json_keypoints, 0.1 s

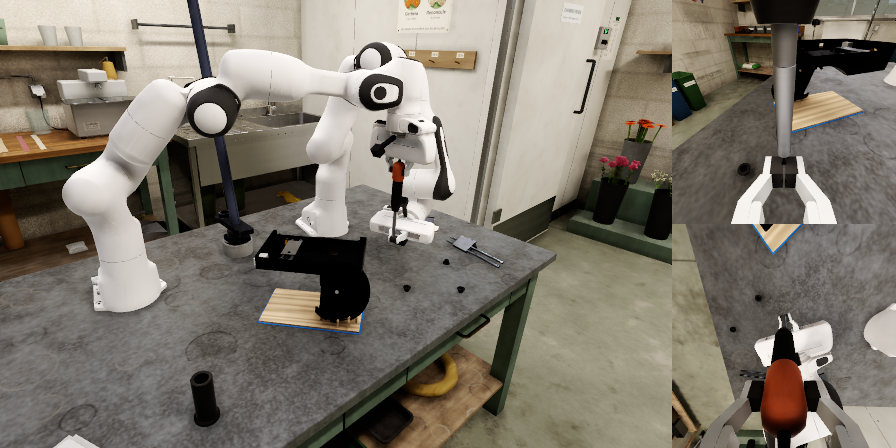R 439 285 341, 1 -1 -100, -100 -3 -1, 34. L 437 293 126, 34 -93 -15, -94 -34 0, 2. Camera 1133 -550 649, -69 60 -41, 65 76 2
{"right": {"points": [438.7, 286.4, 461.3, 466.5, 285.6, 341.4, 412.5, 284.1, 341.1]}, "left": {"points": [396.6, 404.7, 144.0, 426.9, 289.5, 125.8, 447.4, 297.0, 125.8]}}

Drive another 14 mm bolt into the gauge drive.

{"right": {"points": [439.4, 285.6, 460.3, 450.2, 284.9, 340.4, 430.3, 283.3, 340.3]}, "left": {"points": [396.7, 404.7, 144.8, 427.8, 289.8, 126.8, 446.6, 296.6, 126.8]}}
